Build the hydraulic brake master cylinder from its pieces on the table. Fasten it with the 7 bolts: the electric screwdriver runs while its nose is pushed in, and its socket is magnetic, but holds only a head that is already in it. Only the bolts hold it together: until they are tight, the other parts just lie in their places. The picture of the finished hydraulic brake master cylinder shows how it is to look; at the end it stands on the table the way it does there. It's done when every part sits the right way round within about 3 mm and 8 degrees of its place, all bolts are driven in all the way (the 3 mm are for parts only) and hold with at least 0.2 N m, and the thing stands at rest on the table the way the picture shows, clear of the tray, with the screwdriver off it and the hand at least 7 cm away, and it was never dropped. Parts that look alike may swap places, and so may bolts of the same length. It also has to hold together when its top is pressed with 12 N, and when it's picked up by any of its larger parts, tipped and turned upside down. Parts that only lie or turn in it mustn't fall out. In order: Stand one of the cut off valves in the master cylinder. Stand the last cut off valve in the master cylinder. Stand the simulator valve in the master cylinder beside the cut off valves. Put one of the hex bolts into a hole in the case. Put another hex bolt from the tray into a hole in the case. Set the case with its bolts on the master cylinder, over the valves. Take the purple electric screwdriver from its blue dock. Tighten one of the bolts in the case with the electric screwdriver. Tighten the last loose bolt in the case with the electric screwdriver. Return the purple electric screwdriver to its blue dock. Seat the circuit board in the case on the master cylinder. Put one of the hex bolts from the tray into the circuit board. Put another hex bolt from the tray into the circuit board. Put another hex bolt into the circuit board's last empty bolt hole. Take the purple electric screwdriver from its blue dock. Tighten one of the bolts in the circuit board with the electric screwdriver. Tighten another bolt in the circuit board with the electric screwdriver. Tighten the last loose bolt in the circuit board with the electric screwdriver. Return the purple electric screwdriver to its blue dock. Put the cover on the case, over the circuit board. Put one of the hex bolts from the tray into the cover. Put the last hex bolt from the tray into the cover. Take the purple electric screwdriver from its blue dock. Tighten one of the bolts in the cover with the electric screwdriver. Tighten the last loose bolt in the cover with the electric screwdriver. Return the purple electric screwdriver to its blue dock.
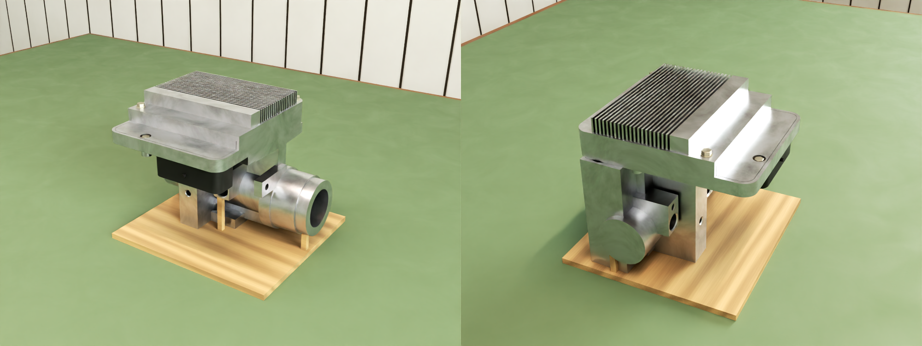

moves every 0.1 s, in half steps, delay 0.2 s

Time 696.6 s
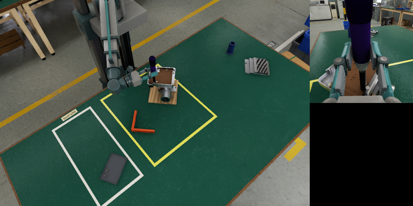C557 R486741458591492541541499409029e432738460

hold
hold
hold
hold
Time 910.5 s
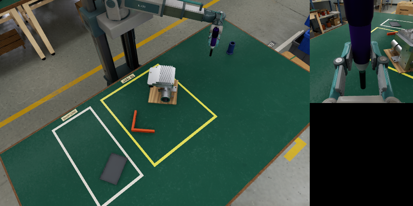C557 R575737509475500403403500525029e564732565

R602508592500470500500
R602508594500470500500
R602510594500470500500
R602510592500470500500
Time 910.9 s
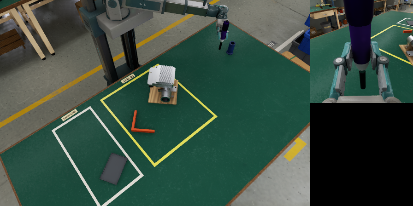C557 R592739525491500400400500509029e571733579

R599512587500470500500
R591514578500472500500
R574518567500476500500
R550524545
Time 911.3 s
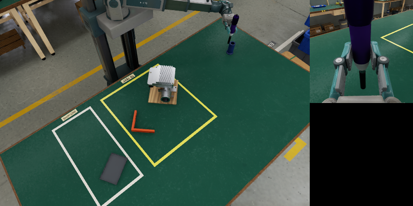C557 R608741539508500400400500492029e579735592

R527526523
R510520508
hold
hold
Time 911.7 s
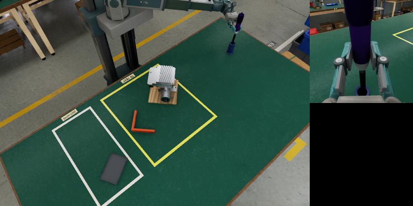C557 R616745547516500401401500484029e583738599

hold
R500498500
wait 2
R500502500
R500512502
R500526502500500498500
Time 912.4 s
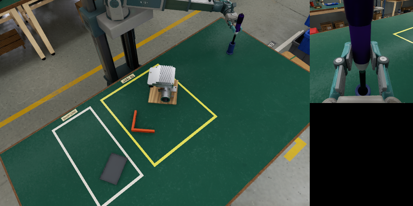C557 R617745547516501401401500484029e583740599

R499540504
R499552504498500498500
R498562502
R500566500
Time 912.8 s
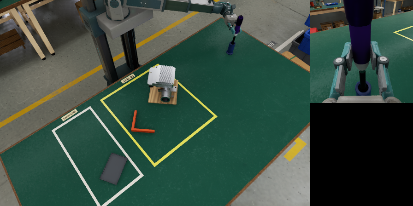C557 R617749547516500401401501484029e583743600

R500566500
R500556500
R500546500
R500534500
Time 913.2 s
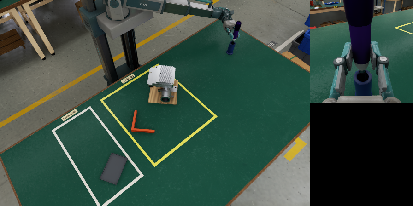C557 R617760547516499401401501484029e584752600

R500526500
R500520500
hold
hold
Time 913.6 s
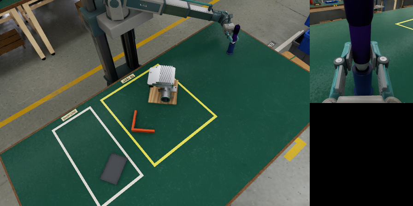C557 R617766547516499401401501484029e584758600

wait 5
R500500500
R500502500
R500504500
R500504500
hold
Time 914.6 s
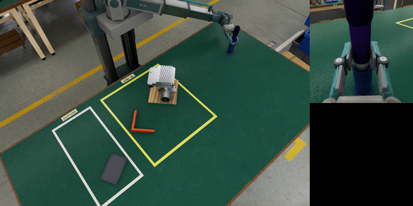C557 R617768547516499401401501484029e584760600

R500502500
R500502500
R502504500
R502504498502500500500
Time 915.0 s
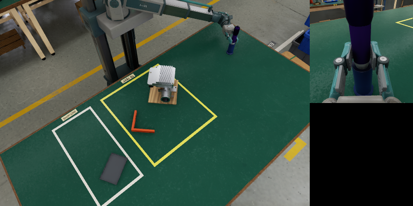C557 R617768547516499401401501484029e584760600

R502504498
R500498502500500500500
hold
hold
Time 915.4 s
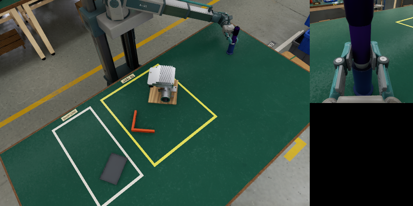C557 R617769547516500401401501484029e584760600

hold
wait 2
R500500500500498500519
hold
R500500502
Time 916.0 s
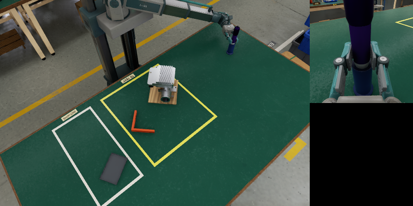C557 R617769547516499401401501484029e584760600

hold
hold
hold
hold
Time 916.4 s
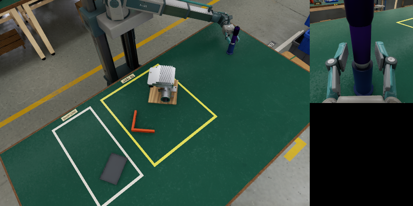C557 R617769547517499401401501483048e584760600

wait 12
R500500502
R498500511
R495502527
R492502551
R489498567
R489486578
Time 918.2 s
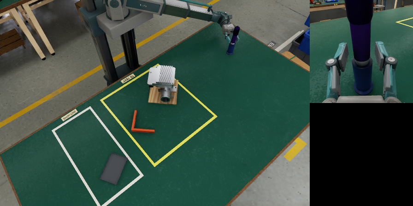C557 R616769549517499401401501483048e584761601

R490468571
R493446556
R493436538
R495440525
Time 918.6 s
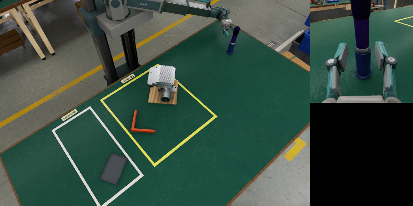C557 R615766561517499401401501483048e582759611

R497456515
R498474509
hold
hold
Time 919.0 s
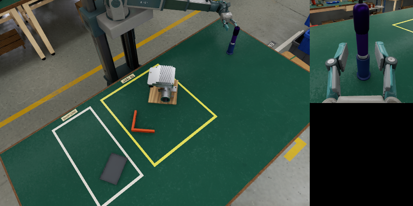C557 R614758566517500401401501483048e581751616

hold
hold
hold
hold
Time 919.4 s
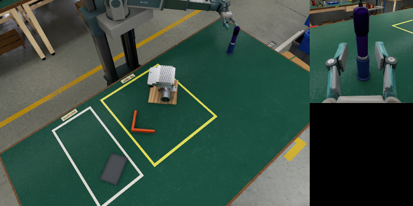C557 R614756566517500401401501483048e581749616

hold
hold
hold
hold
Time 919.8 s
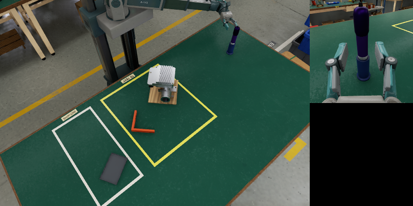C557 R614756566517499401401501483048e581749616

hold
hold
hold
hold
